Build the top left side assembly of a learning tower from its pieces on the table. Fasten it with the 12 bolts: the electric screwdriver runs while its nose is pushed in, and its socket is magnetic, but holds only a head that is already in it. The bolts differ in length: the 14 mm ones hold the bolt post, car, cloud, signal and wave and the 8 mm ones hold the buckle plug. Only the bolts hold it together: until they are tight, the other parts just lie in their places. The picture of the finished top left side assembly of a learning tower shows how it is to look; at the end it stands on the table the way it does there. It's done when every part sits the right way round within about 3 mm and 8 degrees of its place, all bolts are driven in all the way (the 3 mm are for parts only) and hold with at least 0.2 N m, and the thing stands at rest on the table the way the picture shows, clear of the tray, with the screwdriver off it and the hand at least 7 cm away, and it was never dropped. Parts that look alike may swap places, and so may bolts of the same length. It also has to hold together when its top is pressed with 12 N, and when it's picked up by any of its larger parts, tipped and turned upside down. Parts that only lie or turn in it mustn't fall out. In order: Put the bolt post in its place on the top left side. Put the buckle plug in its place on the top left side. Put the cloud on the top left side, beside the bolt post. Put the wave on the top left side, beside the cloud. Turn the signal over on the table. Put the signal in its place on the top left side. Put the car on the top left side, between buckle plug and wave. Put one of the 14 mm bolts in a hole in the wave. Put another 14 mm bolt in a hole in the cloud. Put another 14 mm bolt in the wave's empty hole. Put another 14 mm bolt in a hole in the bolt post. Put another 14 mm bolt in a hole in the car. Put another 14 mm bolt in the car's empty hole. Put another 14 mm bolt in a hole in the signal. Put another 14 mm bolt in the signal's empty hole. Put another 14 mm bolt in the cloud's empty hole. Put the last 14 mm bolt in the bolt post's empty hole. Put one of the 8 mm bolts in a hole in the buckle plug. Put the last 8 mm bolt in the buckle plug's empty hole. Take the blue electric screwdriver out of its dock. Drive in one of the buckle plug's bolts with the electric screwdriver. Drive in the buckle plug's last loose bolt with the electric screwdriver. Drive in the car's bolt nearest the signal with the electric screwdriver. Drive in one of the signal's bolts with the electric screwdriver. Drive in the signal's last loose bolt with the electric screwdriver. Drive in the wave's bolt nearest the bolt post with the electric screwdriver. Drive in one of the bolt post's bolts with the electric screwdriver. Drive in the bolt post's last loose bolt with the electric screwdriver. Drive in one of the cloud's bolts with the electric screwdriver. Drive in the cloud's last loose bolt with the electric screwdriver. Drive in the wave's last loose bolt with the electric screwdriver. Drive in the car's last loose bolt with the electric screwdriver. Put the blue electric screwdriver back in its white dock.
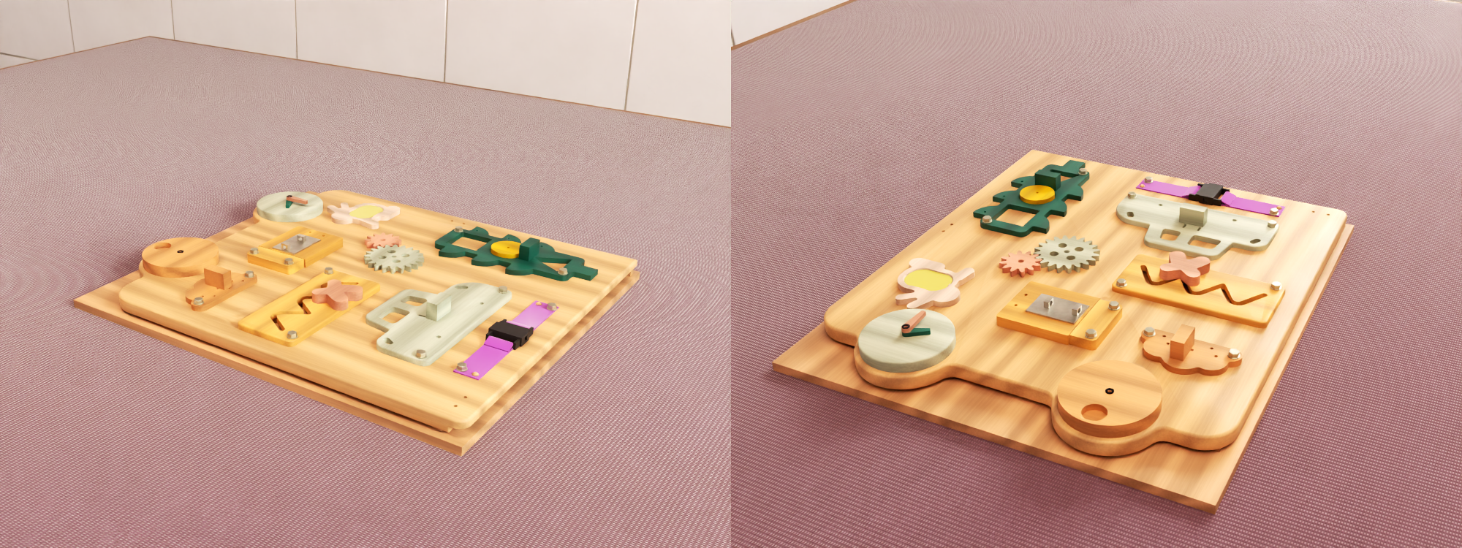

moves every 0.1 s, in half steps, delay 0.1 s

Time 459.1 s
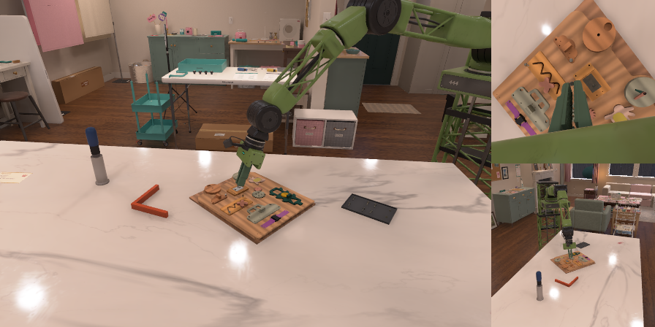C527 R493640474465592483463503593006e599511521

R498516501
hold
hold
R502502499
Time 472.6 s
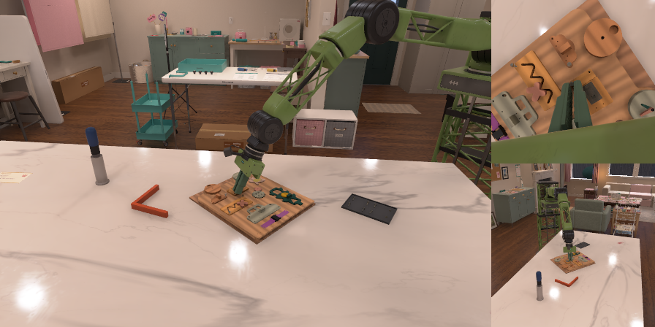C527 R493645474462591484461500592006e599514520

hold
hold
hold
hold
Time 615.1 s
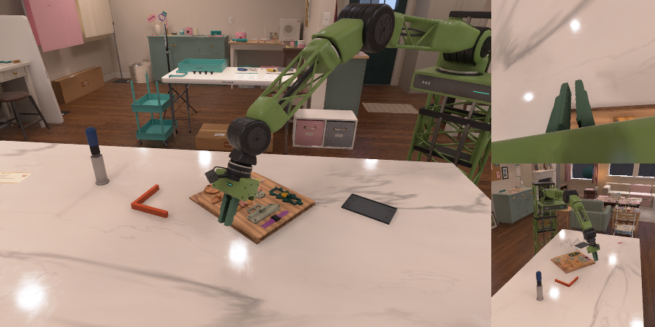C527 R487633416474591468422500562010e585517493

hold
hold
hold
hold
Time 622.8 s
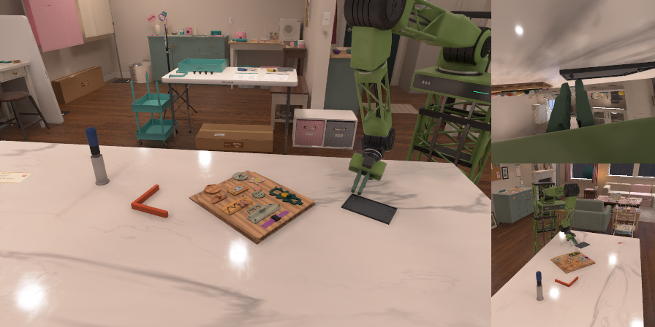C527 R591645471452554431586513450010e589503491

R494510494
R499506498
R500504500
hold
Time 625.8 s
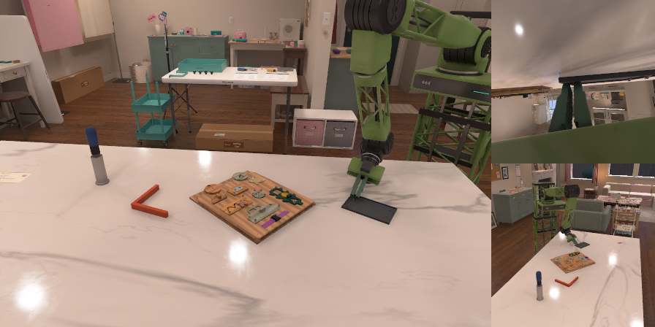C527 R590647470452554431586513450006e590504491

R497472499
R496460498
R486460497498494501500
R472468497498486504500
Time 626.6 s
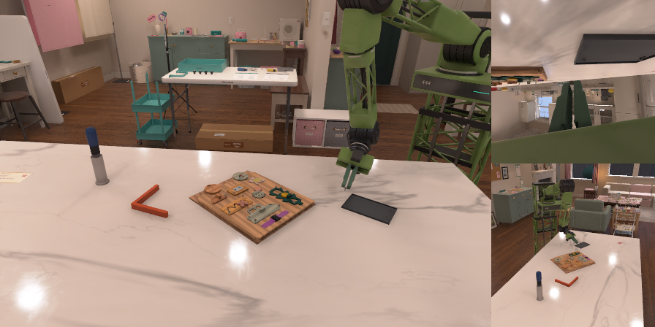C527 R577637469462550422592518467006e581492510

R416498494501454526500
R418498493503452529500
R416500494506452534500
R413500496508452538500
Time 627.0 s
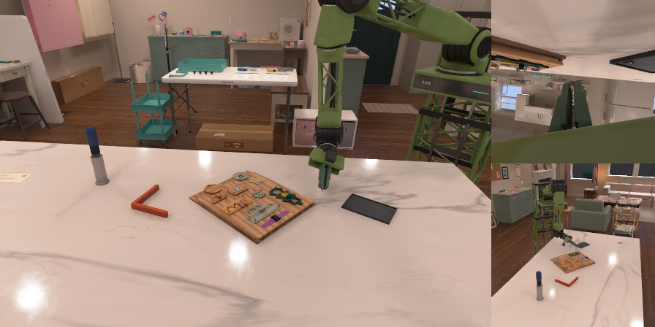C527 R559637467481545412593538499006e573493525

R413500496511450541500
R415500495511450545500
R418500493514452546500
R422500492517454547500
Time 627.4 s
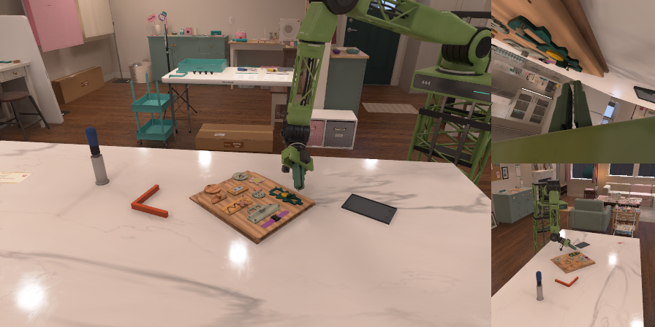C527 R540637466500549413569563535006e569495533

R425498493517456547500
R426500494518456548500
R426500494518456548500
R426500494521456549500
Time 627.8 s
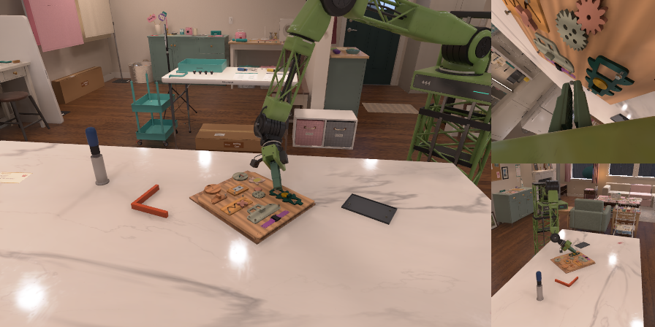C527 R524637465509562422527574561006e569496533

R425498495521458549500
R426496497521458549500
R426498497522458548500
R425502493525460548500
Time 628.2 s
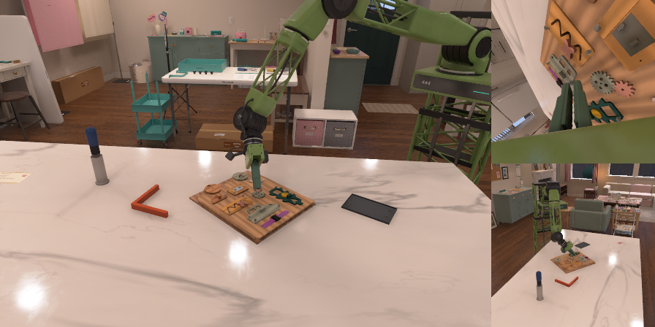C527 R507637465508576436478564573006e569498530

R424502491525460548500
R423500494525458548500
R425504495525460548500
R426510494524460546500
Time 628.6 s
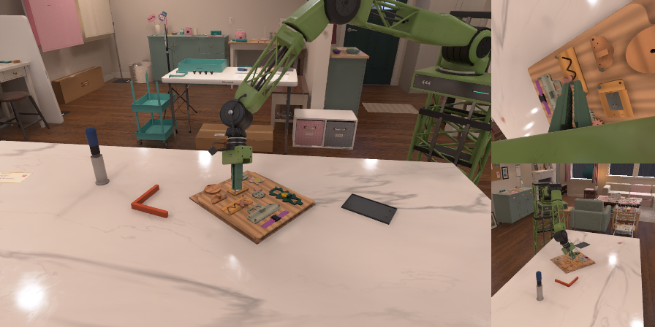C527 R490637464497588452436535568006e570503526

R438518494521466539500
R452528496517474532500
R469528497512484521500
R484520498507492510500
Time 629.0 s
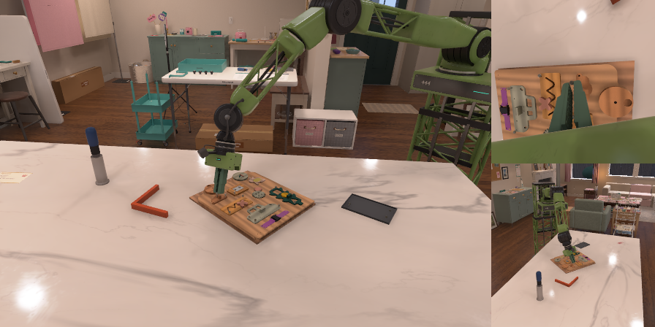C527 R477641462483591463415506553006e570511522

R496512501503496505500
hold
hold
hold
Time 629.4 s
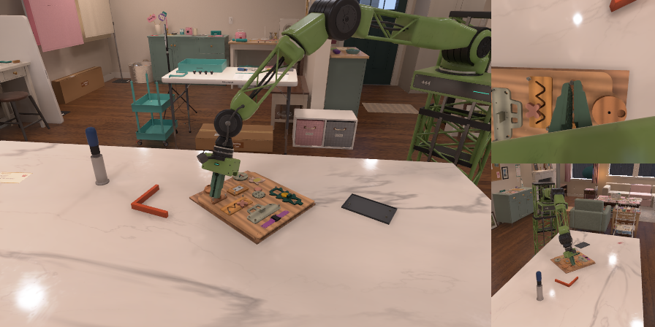C527 R476643462480591464414501551006e570512521

hold
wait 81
R500504500
R500508500
R500508500
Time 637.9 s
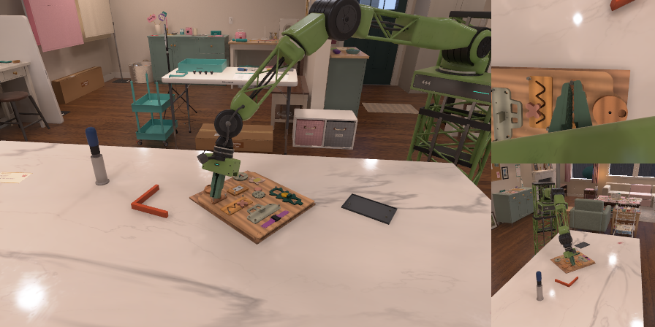C527 R476644462481591464414502551006e570513521

R500504500
R500504500
hold
R500504500
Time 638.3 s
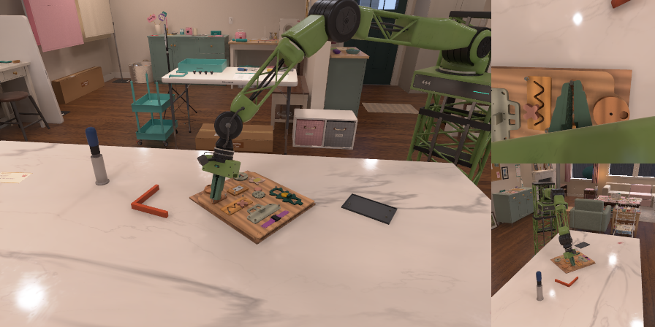C527 R476645462481591464414502551006e570514521

R500504500
R500506500
R500504500
R500504500
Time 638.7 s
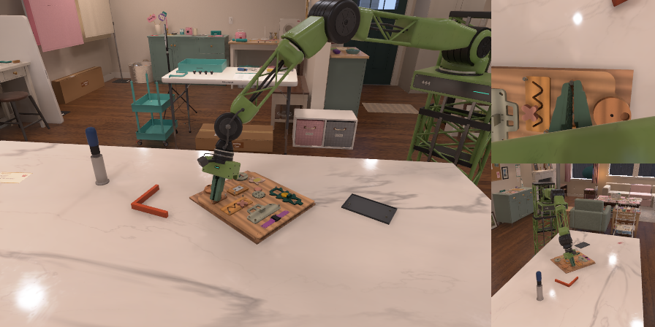C527 R476646462481591464414502551006e570514521

hold
R500506500
hold
hold
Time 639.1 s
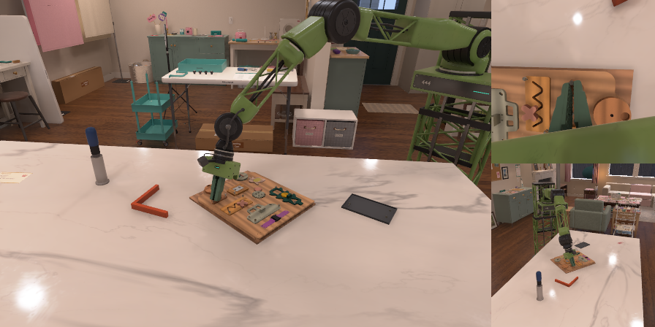C527 R476646462480591464414502551006e570514521

R500504500
hold
hold
hold
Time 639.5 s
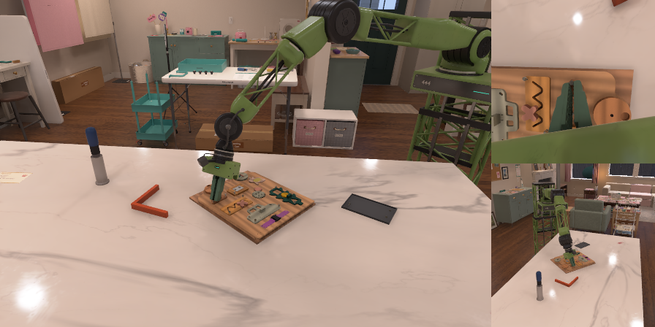C527 R476646462480591464414502551006e570514521

hold
hold
hold
hold
hold
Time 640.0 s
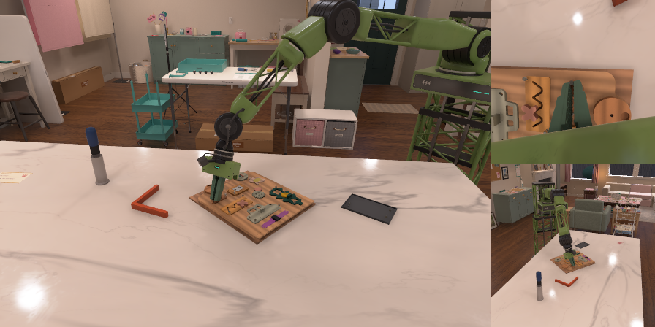C527 R476646462480591464414502551006e570514521

hold
hold
hold
hold
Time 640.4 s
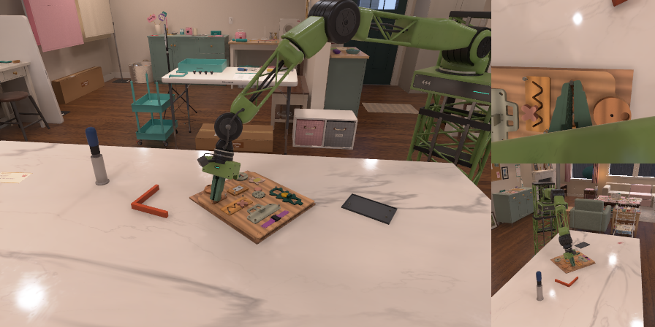C527 R476646462480591464414502551006e570514521

hold
hold
hold
hold
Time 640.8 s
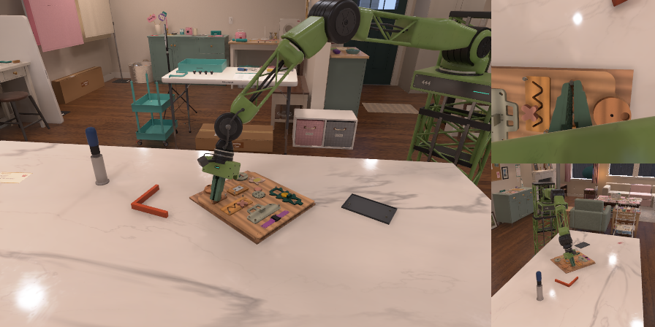C527 R476646462480591464414502551006e570514521

hold
hold
hold
hold
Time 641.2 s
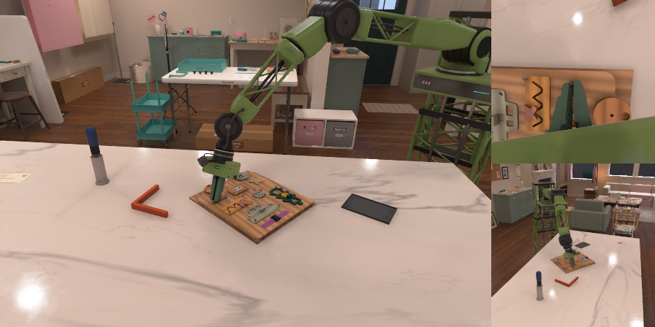C527 R476646462480591464414502551006e570514521

hold
hold
hold
hold
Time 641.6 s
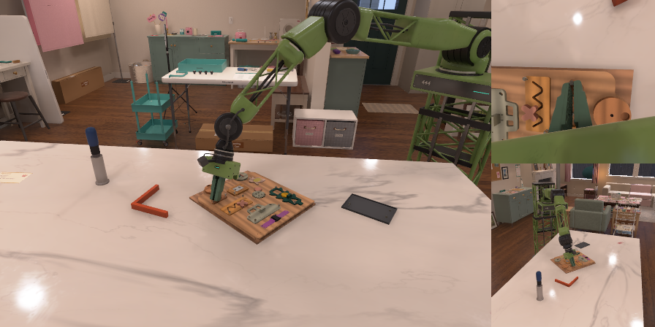C527 R476646462480591464414502551006e570514521

hold
hold
hold
hold
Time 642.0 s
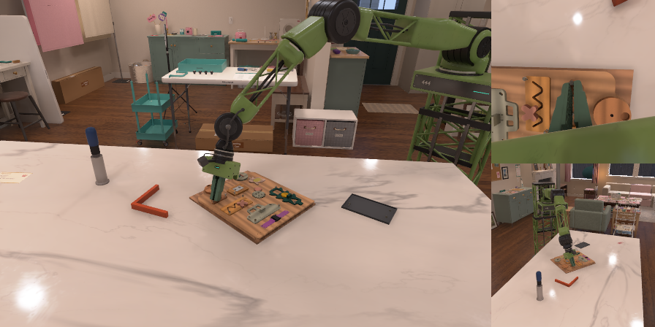C527 R476646462480591464414502551006e570514521

hold
hold
hold
hold
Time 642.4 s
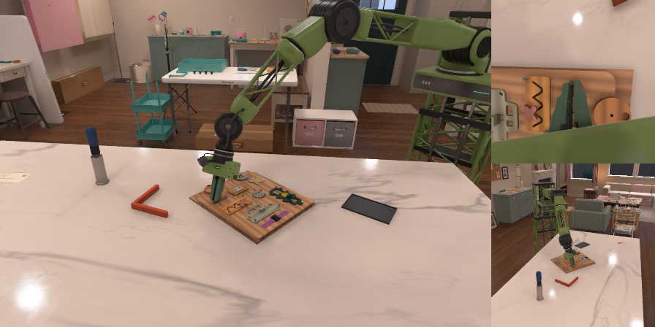C527 R476646462480591464414502551006e570514521

hold
hold
hold
hold
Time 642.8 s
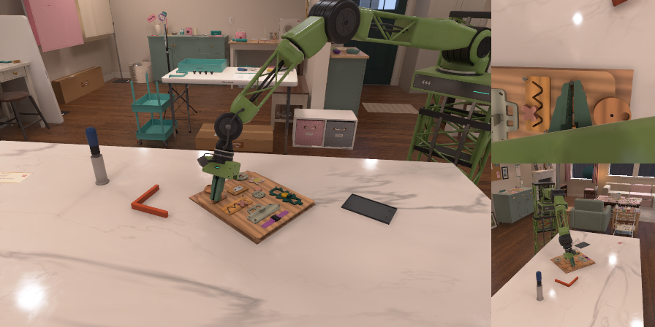C527 R476646462480591464414502551006e570514521

hold
hold
hold
hold
hold
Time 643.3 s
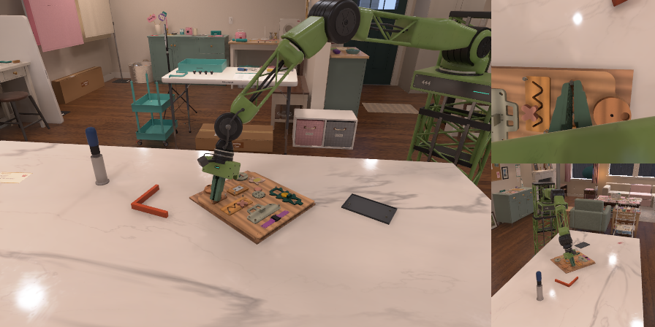C527 R476646462480591464414502551006e570514521

hold
hold
hold
hold
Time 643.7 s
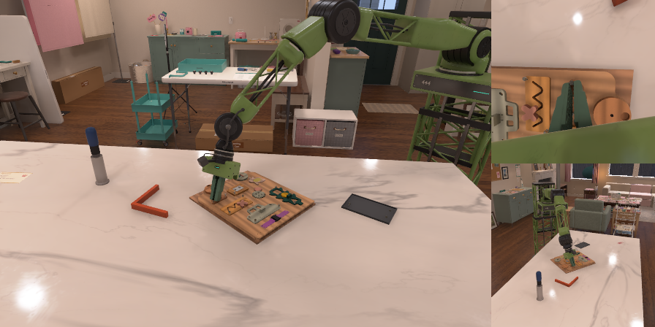C527 R476646462480591464414502551006e570514521

hold
hold
hold
hold
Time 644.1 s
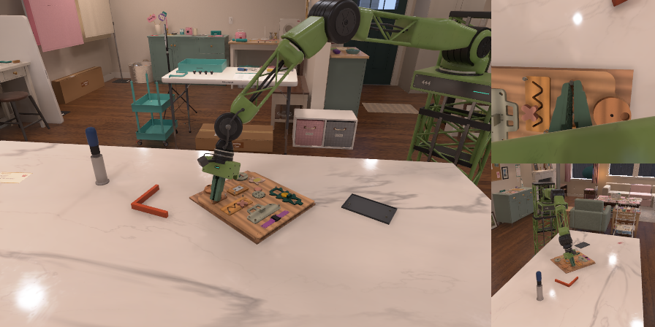C527 R476646462480591464414502551006e570514521

hold
hold
hold
hold
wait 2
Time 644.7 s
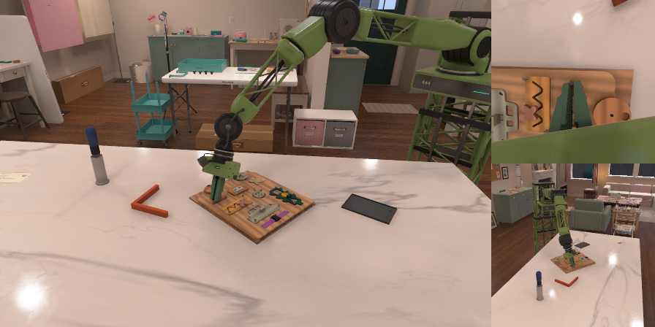C527 R476646462480591464414502551006e570514521

hold
hold
hold
hold
hold
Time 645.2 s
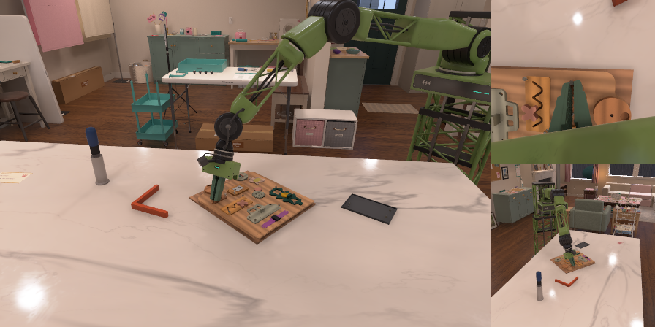C527 R476646462480591464414502551006e570514521

hold
hold
hold
hold
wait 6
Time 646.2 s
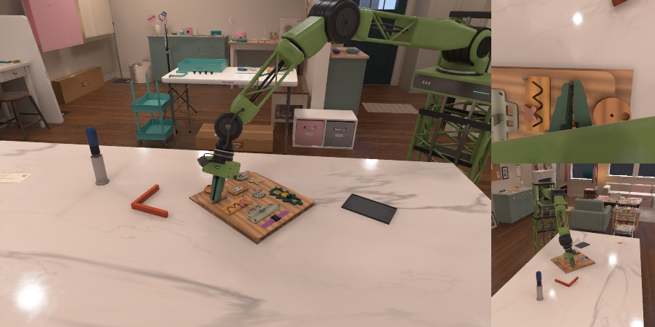C527 R476646462480591464414502551006e570514521

hold
hold
hold
hold
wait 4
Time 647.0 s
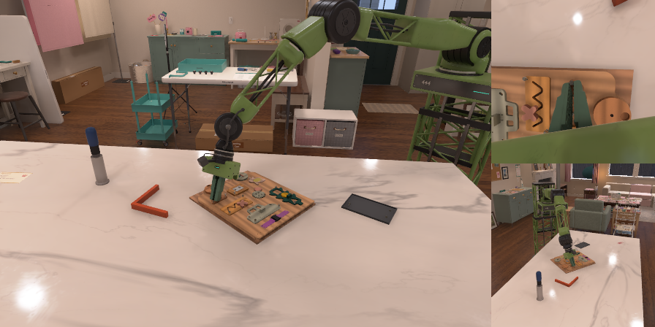C527 R476646462480591464414502551006e570514521

hold
hold
hold
hold
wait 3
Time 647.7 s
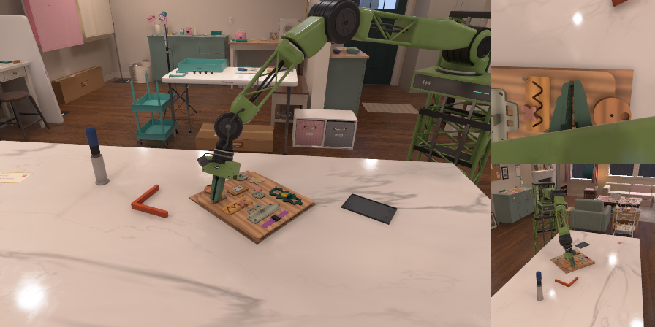C527 R476646462480591464414502551006e570514521

hold
hold
hold
hold
hold
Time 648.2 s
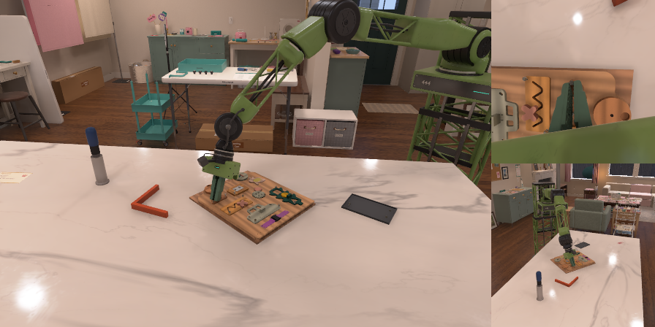C527 R476646462480591464414502551006e570514521

R500502500
R500500500
hold
R500500500500500500514
R500500500500500500504
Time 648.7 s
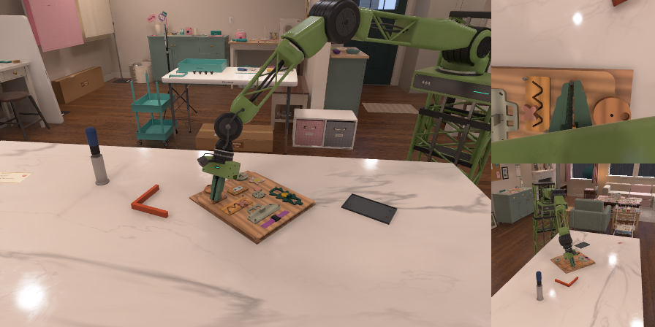C527 R476646462481591464414502551006e570514521

hold
R500496500
R503484501
R507468500498504497500
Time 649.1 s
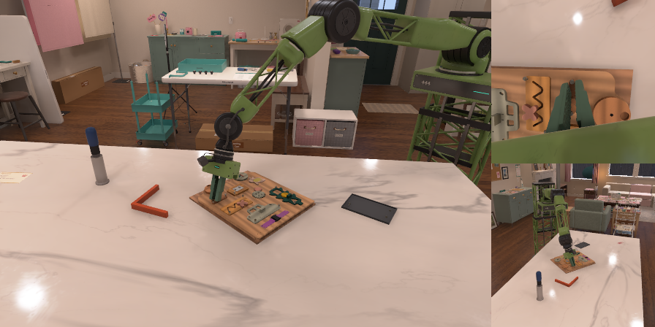C527 R476645463481591464414502551010e570513521

R514456500494508492500
R533460502489516481500
R551474504485524471500
R568488505479532461500
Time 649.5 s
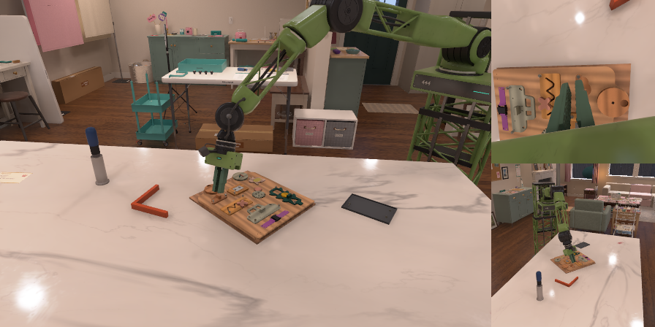C527 R482637463486591460420513558010e571503523

R580496504476540454500
R584500504474542450500
R586504502474542450500
R583502502475542449500
